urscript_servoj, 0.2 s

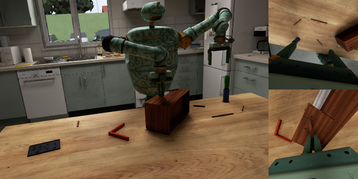R joints 105 22 -107 86 -109 90 -143, 521 -96 200, 0 0 -100, 2 100 0, 8. L joints -17 124 25 122 139 -85 67, 390 328 313, 0 0 -100, 0 -100 0, 110. Torso joints 326. Base. Camera 1523 -427 538, -94 17 -28, 20 98 -7
servoj([1.8296, 0.3790, -1.8734, 1.5064, -1.8963, 1.5792, -2.4919]) # right
rq_move(235) # right
servoj([-0.2992, 2.1587, 0.4345, 2.1285, 2.4310, -1.4817, 1.1688]) # left
rq_move(0) # left
set_torso([0.326])
set_base([0.000, 0.000, 0.0000])

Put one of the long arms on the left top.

servoj([1.8074, 0.3563, -1.8757, 1.4904, -1.9047, 1.5631, -2.4746]) # right
rq_move(254) # right
